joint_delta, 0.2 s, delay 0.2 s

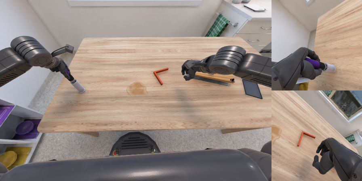R joints 112 77 -110 129 60 -65 61, 433 -298 163, -1 0 -100, 100 0 -1, 1, tips 17 35 106, 18 59 107, 6 43 74, -10 40 66, -21 39 60. L joints 83 68 -74 115 55 -89 72, 480 358 167, -7 2 -100, -88 -48 5, 23, tips 15 -26 124, 23 -64 125, 7 -65 125, -10 -43 56, -22 -42 51. Torso joints 243. Base. Head -3 53. Camera 107 -4 558, 53 -4 -85, -6 -100 1

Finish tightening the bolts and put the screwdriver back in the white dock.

R499500500500499501500500t500500500i500500500m500500499r500500500l500500500 L498498500499498501501485t502475492i498510497m499512495r500501500l500500500 B500500500
